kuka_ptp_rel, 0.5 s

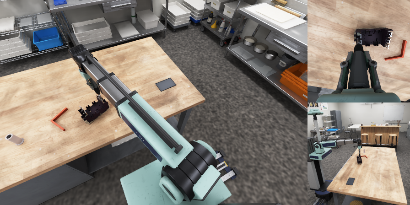R joints -17 94 121 121 0 -95 -5, 717 200 235, -1 0 -100, -36 93 1, 29. Torso joints 680. Base. Camera 20 138 899, 52 -25 -82, -44 -90 0

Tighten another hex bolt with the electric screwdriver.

PTP_REL {A1 -0.01, A2 -0.45, A3 -0.1, A4 -0.1, A5 0.00, A6 0.45, A7 0.00}
GRIP(0.2)
